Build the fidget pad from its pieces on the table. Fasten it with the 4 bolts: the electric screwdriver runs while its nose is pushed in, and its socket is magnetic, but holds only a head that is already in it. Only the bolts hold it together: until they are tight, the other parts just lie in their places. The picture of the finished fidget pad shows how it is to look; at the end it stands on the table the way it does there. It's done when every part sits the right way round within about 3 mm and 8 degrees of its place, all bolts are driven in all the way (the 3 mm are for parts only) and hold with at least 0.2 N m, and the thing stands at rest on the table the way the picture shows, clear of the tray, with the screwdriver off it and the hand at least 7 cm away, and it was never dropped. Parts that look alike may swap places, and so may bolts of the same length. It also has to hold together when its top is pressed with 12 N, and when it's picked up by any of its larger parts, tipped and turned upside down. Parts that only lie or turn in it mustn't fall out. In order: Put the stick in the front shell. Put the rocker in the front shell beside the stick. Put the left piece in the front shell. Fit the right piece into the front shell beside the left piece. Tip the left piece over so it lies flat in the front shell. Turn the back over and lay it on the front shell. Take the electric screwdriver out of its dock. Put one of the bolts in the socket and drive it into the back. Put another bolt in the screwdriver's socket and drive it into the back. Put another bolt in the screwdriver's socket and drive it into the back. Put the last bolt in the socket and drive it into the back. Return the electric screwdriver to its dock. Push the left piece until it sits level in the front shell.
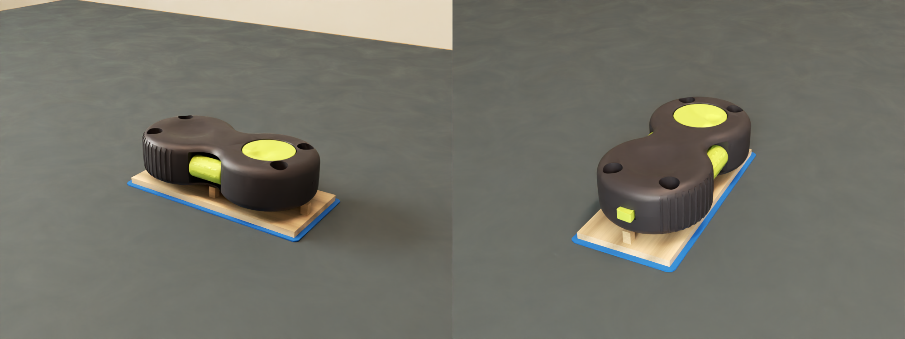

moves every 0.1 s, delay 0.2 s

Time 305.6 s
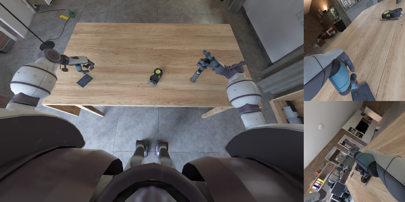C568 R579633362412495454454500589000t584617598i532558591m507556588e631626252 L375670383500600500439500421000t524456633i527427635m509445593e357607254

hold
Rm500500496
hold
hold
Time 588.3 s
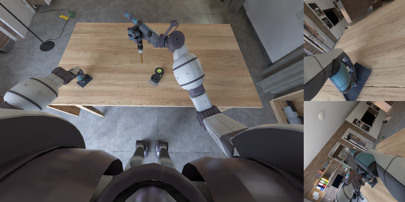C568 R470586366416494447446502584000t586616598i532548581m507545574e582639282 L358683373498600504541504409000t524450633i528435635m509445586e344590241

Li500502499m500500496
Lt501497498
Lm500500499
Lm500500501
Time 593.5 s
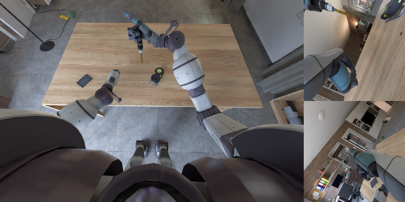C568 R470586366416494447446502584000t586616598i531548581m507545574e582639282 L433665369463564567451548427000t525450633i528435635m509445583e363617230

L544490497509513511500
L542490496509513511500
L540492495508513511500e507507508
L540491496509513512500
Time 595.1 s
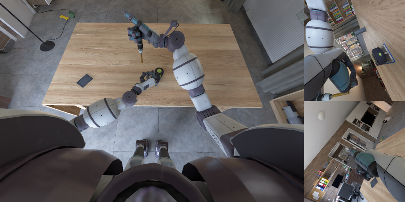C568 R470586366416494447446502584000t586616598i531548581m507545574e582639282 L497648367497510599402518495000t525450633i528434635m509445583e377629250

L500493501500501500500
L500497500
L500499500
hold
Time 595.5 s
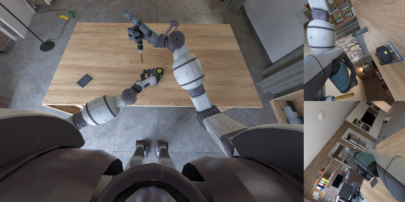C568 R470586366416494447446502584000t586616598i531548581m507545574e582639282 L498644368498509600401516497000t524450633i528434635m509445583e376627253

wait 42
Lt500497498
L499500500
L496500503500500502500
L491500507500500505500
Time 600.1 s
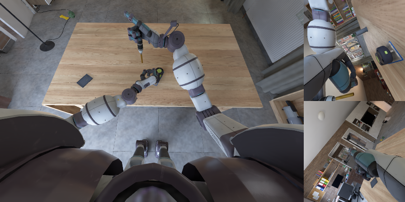C568 R470586366416494447446502584000t586616598i531548581m507545574e582639282 L498644368499509600401517497000t524450633i528434635m509445583e376627254

L486499511500500508500
L483498514500500510500
L481497515500501512500
L481497516499501512500
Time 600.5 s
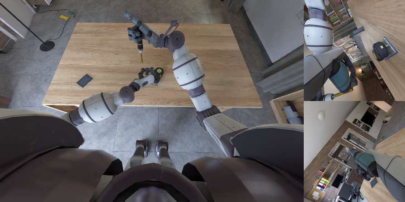C568 R470586366416494447446502584000t586616598i531548581m507545574e582639282 L494643371498509600400509497000t524450633i528434635m509445583e373623257

L483496514499500510500
L488496512499500508500
L494495506
L498494503500500502500
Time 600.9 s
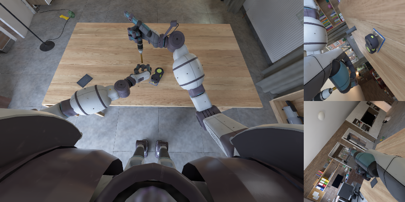C568 R470586366416494447446502584000t586616598i531548581m507545574e582639282 L486642377497509600400492498000t524450633i528434635m509445583e365611268

L500497499
hold
hold
Li500502500
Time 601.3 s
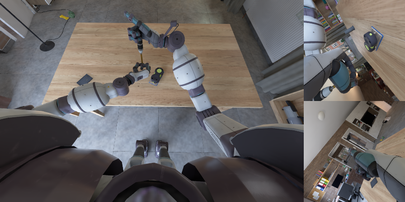C568 R470586366416494447446502584000t586616598i531548581m507545574e582639282 L486640378497509600401490498000t524450633i528434635m509445583e364609270

hold
hold
L500499500
L500498500
L500497500
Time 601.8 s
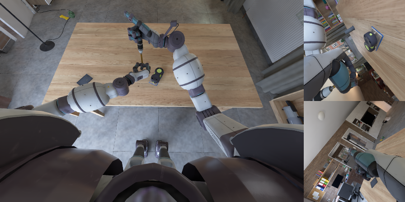C568 R470586366416494447446502584000t586616598i531548581m507545574e582639282 L486640378497509600401490498000t524450633i528435635m509445583e364609270

L500498500
L499497500
L499497500
L500499500
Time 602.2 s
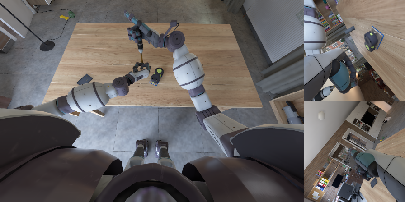C568 R470586366416494447446502584000t586616598i531548581m507545574e582639282 L486640378497509600401490498000t524450633i528435635m509445583e363609270

hold
hold
hold
hold
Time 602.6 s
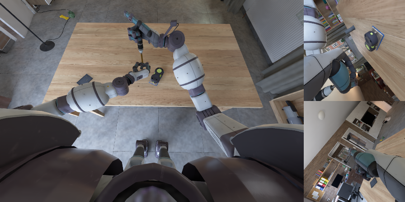C568 R470586366416494447446502584000t586616598i531547581m507545574e582638282 L485639378497509600401490498000t524450633i528435635m509445583e363608270

hold
hold
R500499500
L500500499
L500500498
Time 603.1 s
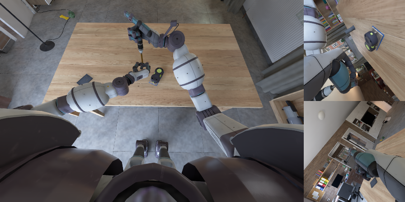C568 R470586366416494447446501584000t586616598i531547581m507545574e582638282 L485639378497509600401490498000t524450633i528435635m509445583e363608270

hold
L500500501
hold
L499499501
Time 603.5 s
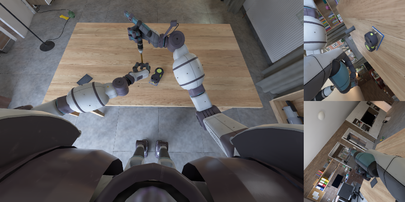C568 R470586366416494447446502584000t586616598i531547581m507545574e582639282 L485639378497509600401490498000t524450633i528434635m509445583e363608270

L498499499
L498499498500500499500
L499499498500500495500
L500499499500500491500
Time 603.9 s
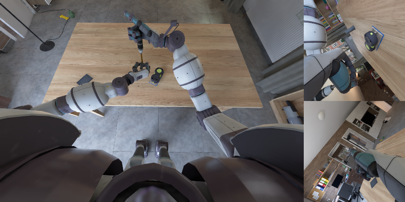C568 R470586366416494447446502584000t586616598i531547581m507545574e582639282 L485639378497509600400491498000t524450633i528434635m509445583e363608269

L500500500501500488500
L501500500501499487500
L501500500500499488500
L501500500500499489500
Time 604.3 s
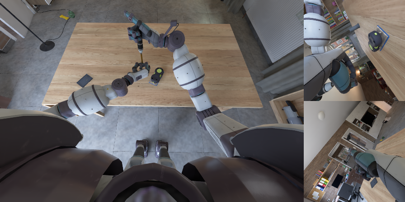C568 R470586366416494447446502584000t586616598i531547581m507545574e582638282 L485639378498509600400504498000t524450633i528434635m509445583e365613263

L501500500501500493500
L502501499501500497500
L501499500
hold
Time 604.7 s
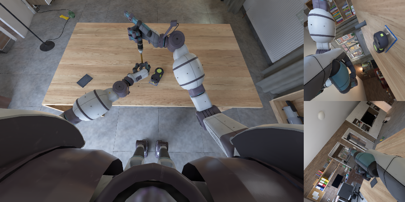C568 R470586366416494447446502584000t586616598i531547581m507545574e582639283 L485639378499509600401516497000t524450633i528434636m509445583e372623252

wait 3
Lm500500501
L500498500m500500502
L500496500m500500503
L500495500
L500495500
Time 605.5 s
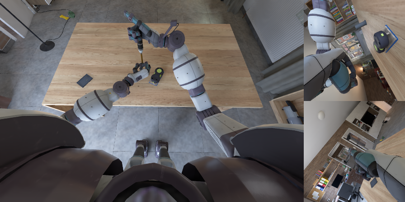C568 R470586366416494447446502584000t586616598i531547581m507545574e582638283 L486639378498509600401516497000t524450633i528434636m509445583e372623252

L500495500m500500501
hold
hold
Lt499495497
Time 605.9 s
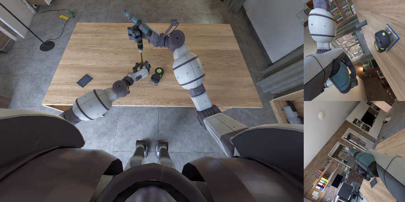C568 R470585366416495447446501584000t586616598i531547581m507545574e582638283 L486638378498509600401516497000t525450633i528434636m509445586e371622253

L500498499
hold
Le508510489
hold
L500498499
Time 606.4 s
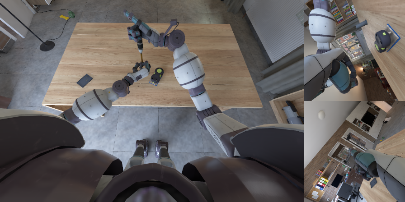C568 R470585366416495447446501584000t586616598i531547581m507545574e582638283 L486637378498509600401516497000t525450633i528434636m509445586e371622253

Li501503498
R500502500 L500497500i501504498
L500498500m500500499
Lt498496498i500503499
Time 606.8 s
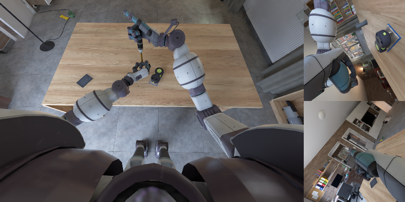C568 R470585366416495447446501584000t586616598i531547581m507545574e582638283 L485637378499509600401516497000t525450633i528434636m509445586e373625250

Lm500501500
Li500502499m500500501
hold
hold
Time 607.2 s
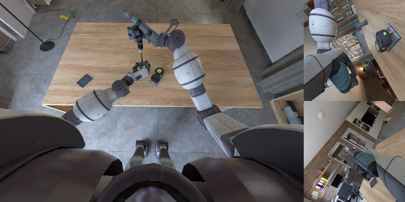C568 R470585366416495447446501584000t586616598i531547581m507545574e583638283 L486637378499509600401516497000t525450633i528435635m509446586e373625250

hold
Le508508490
hold
L500502499m500500501
Rm500503495 L499504500t498497498
Lt499499500i500501500
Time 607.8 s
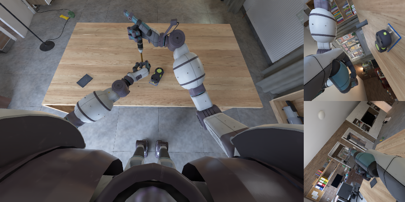C568 R470585366416495447446501584000t586616598i531547581m507545574e583638283 L486637378499509600401517497000t525450633i528435635m509445586e375627247

L500502500t500501500i500499500m500500499
Ri501501496
Lt500502500i500499500
Lt500502500i500499500
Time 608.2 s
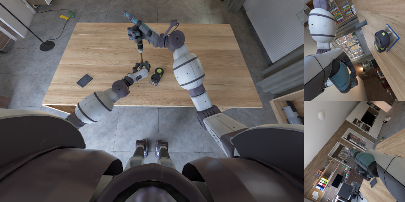C568 R470586366416494447446501584000t586616598i531547581m507545573e582638283 L485638378499509600401516497000t525450634i528434636m509445587e376628246

Lt500504500i499496500
Lt500506500i499493500m500500502
Lt499504500m500500504
Lm500500505
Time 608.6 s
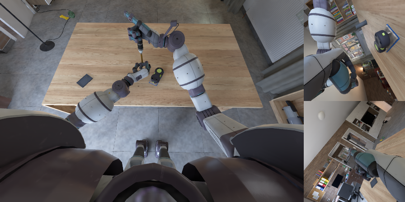C568 R470586366416494447446502584000t586616598i532547580m507545573e582639282 L486638378498509600401516497000t525453633i528432635m509445586e376628246

Lm499500504
hold
hold
L500501497m500500501
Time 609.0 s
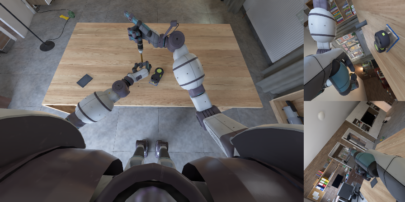C568 R470586366416494447446502584000t586616598i532547580m507545573e582639282 L486638378498509600401516497000t524457633i527427636m509446592e376628247

L500502493
L500506487
R500499500501500499500 L500509482t500499500i500501500
L500510482
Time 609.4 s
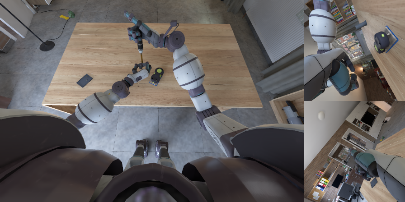C568 R470586366416494447446502584000t586616598i532547580m507545573e582639282 L485639375499509600401516497000t524457633i527426636m508446593e377629243

L501508486
L501505493
R500500500
L500500500
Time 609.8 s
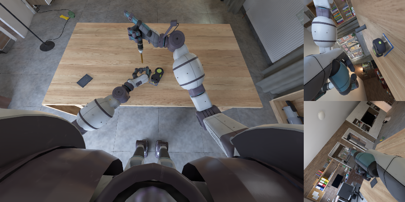C568 R470585366416494447446501584000t586616598i532547580m507545573e582638283 L486643370499509600401516497000t524456633i527427636m508446593e379631236

hold
hold
hold
hold
hold
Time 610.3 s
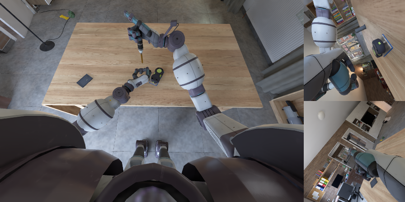C568 R470586366416494447446502584000t586616598i532547580m507545573e582638282 L486643369498509600401516497000t524456633i527427636m508446593e380632235

hold
hold
hold
hold
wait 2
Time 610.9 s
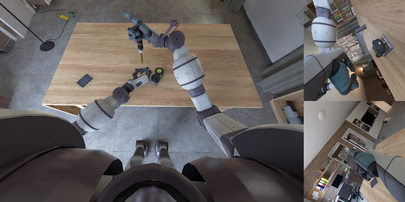C568 R470586366416494447446502584000t586616598i532547580m507545573e582638282 L486643369498509600401516497000t524456633i527427636m508446593e380632235

hold
hold
hold
hold
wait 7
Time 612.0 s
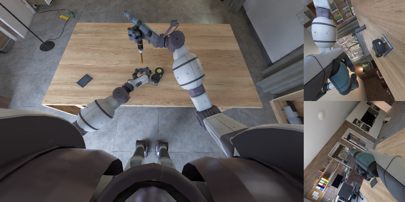C568 R470586366416494447446502584000t586616598i532547580m507545573e582638282 L486643369498509600401516497000t524456633i527427636m508446593e380632235

hold
hold
hold
hold
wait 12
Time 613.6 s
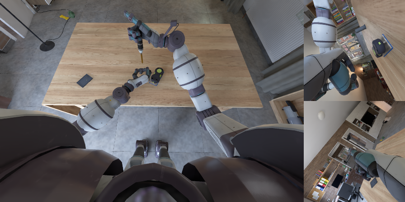C568 R470586366416494447446502584000t586616598i532547580m507545573e582638282 L486643369498509600401516497000t524456633i527427636m508446593e380632235

hold
hold
R502502501
R506506502
R513511507 L499501502499500500500
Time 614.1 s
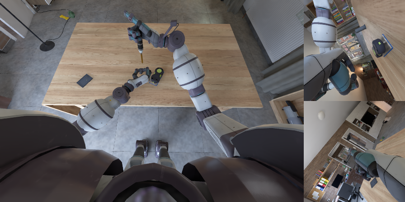C568 R470586366416494447446501584000t586616598i532547580m507545573e582639282 L486643369498509600401516497000t524456633i527427636m508446593e380632235

R522516512 L497503506498499500500
R529522517501500499500 L493508514497496501500
R535530520 L488515522494494503500
R537533521502500500500 L485520530492492504500
